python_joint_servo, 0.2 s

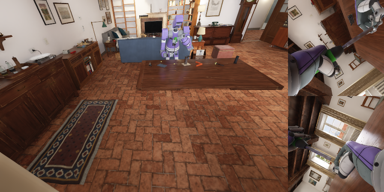R joints 28 5 -7 104 104 -23 3, 542 -47 952, 33 91 26, 93 -36 8, 0, tips 18 41 106, 19 53 108, 6 45 63, -10 43 57. L joints 79 13 -37 114 33 -61 -74, 599 -65 1121, 98 -14 -13, 15 98 13, 0, tips 16 -37 123, 18 -46 124, 6 -41 76, -10 -39 73. Torso joints 393. Base. Camera 2536 -361 1571, -80 -9 -59, -7 100 -5
right.servo_j([0.495, 0.095, -0.115, 1.816, 1.814, -0.400, 0.055])
right.gripper.move(0.000)
right.move_thumb(0.018, 0.041, 0.106)
right.move_index(0.019, 0.053, 0.108)
right.move_middle(0.006, 0.045, 0.063)
right.move_ring(-0.010, 0.043, 0.057)
left.servo_j([1.381, 0.223, -0.649, 1.986, 0.578, -1.064, -1.295])
left.gripper.move(0.000)
left.move_thumb(0.016, -0.037, 0.123)
left.move_index(0.018, -0.046, 0.124)
left.move_middle(0.006, -0.041, 0.076)
left.move_ring(-0.010, -0.039, 0.073)
torso.move(0.393)
base.move(0.000, 0.000, 0.000)

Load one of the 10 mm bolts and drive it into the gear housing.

right.servo_j([0.497, 0.108, -0.124, 1.823, 1.816, -0.386, 0.064])
right.move_thumb(0.018, 0.044, 0.104)
right.move_index(0.020, 0.050, 0.106)
right.move_middle(0.006, 0.044, 0.064)
right.move_ring(-0.010, 0.042, 0.057)
left.servo_j([1.385, 0.222, -0.648, 1.985, 0.582, -1.072, -1.292])
left.move_thumb(0.022, -0.062, 0.112)
left.move_index(0.023, -0.022, 0.110)
left.move_middle(0.006, -0.042, 0.072)
left.move_ring(-0.010, -0.040, 0.066)
